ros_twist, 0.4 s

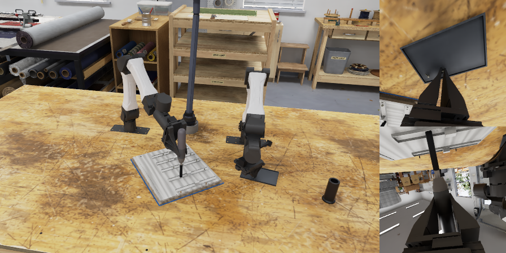R 417 42 137, 68 66 -30, -70 72 0, 31. L 342 335 15, 0 0 -100, 69 72 0, 6. Camera 1373 222 798, -86 -14 -49, -17 99 2

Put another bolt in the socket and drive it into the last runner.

right_twist: {linear: {x: 0.000, y: 0.000, z: 0.000}, angular: {x: 0.00, y: 0.00, z: 0.00}}
right_gripper: {position: 0.027}
left_twist: {linear: {x: -0.001, y: -0.003, z: 0.017}, angular: {x: 0.00, y: 0.01, z: 0.11}}
left_gripper: {position: 0.005}
